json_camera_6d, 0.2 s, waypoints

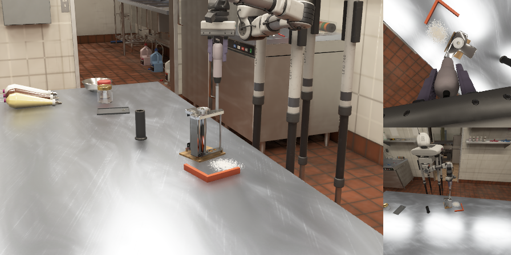R 87 -233 1734, -1 98 21, -99 -4 15, 35. Base. Camera 648, -1 -95 -30
{"arm": {"position": [0.087, -0.233, 1.734], "rotation": [-0.154, 0.210, -0.966, -0.988, -0.043, 0.148], "gripper": 0.035}, "base": [0.000, 0.000, 0.000]}

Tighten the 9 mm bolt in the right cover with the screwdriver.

{"arm": {"position": [0.087, -0.229, 1.734], "rotation": [-0.153, 0.205, -0.967, -0.988, -0.042, 0.148], "gripper": 0.025}, "base": [0.000, 0.000, 0.000]}
